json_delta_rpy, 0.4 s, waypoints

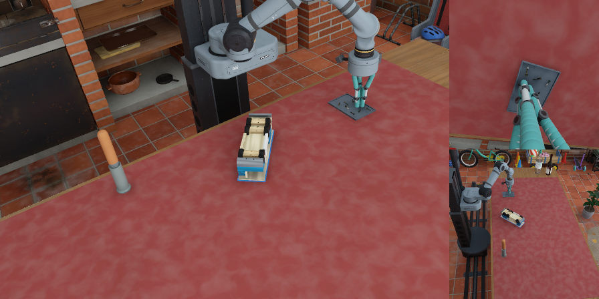R 478 306 16, 0 0 -100, 88 -47 0, 5. Base. Camera 1436 -639 906, -72 29 -63, 46 88 -13

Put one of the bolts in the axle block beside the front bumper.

{"arm": {"position": {"x": 1.9, "y": 3.6, "z": -2.6}, "grip": 0.16}, "base": {"forward": -0.2, "left": 0.3, "turn_left": 0.0}}
